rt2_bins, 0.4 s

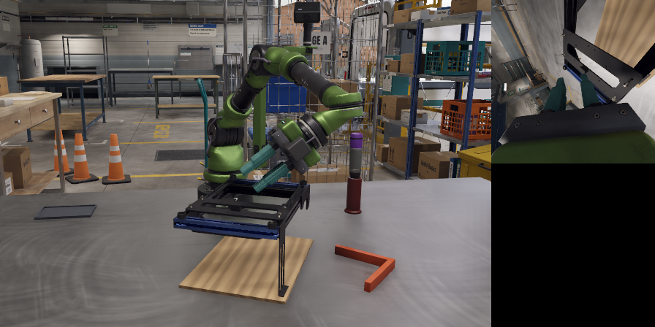R 359 -357 208, -56 -57 -60, 44 42 -80, 30. Camera 859 -1052 431, -58 78 -22, 80 60 0

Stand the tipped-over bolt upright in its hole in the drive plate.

0 124 130 127 114 91 87 173
